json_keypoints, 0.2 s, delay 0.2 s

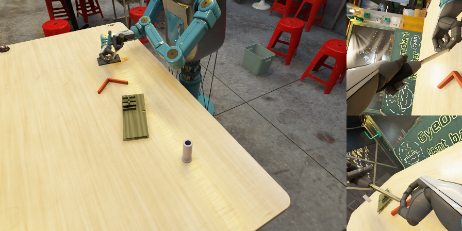R 546 -47 91, -34 92 -20, 94 34 -3, 0, tips 18 39 106, 20 51 108, 7 45 63. L 548 68 200, 58 42 -70, -80 46 -39, 0, tips 67 -95 78, 21 -31 73, 5 -29 62. Base. Camera 839 1181 833, -36 -61 -71, -87 50 1
{"right": {"points": [586.5, -157.8, 114.2, 536.5, -50.7, 91.0, 555.4, -43.9, 90.4], "thumb": [17.8, 39.0, 105.9], "index": [19.9, 51.1, 107.9], "middle": [6.7, 44.9, 62.8]}, "left": {"points": [478.0, 17.1, 283.3, 539.6, 72.2, 195.7, 555.6, 63.1, 203.5], "thumb": [67.4, -95.3, 78.1], "index": [20.8, -31.3, 72.6], "middle": [4.6, -29.3, 62.4]}, "base": [0.0, 0.0, 0.000]}

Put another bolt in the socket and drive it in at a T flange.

{"right": {"points": [586.0, -155.8, 119.6, 536.0, -48.7, 96.5, 554.8, -42.0, 95.9], "thumb": [18.0, 43.0, 103.9], "index": [20.3, 47.6, 105.0], "middle": [6.6, 44.9, 63.3]}, "left": {"points": [477.8, 17.3, 284.5, 539.1, 72.1, 196.6, 555.2, 63.0, 204.3], "thumb": [64.7, -95.6, 79.9], "index": [21.1, -31.4, 64.8], "middle": [5.3, -34.9, 57.4]}, "base": [0.1, 0.0, 0.000]}
